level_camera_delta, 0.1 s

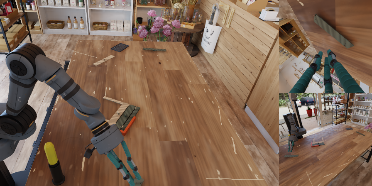R 21 686 412, 57 67 -47, -47 74 48, 22. Base. Camera 802, 4 60 80, 100 -6 0

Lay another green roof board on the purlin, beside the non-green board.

R469520500503486511500 B500500500
